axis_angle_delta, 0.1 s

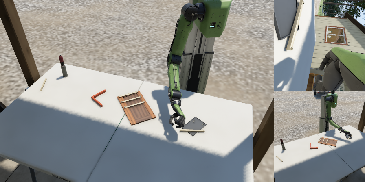R 605 -349 92, 64 -62 -46, 75 64 19, 7, tips 17 31 106, 18 63 108, 6 44 74, -10 40 66. Base. Camera 1526 -661 1197, -76 7 -65, 10 100 -1

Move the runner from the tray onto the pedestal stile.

position: 0.9 2.0 0.0; rotation: -0.44 -0.29 0.85 0.8; thumb: 0.0 0.0 0.0; index: 0.0 0.0 -0.1; middle: 0.0 0.0 0.0; ring: 0.0 0.0 0.0
base: 0.0 0.0 0.1
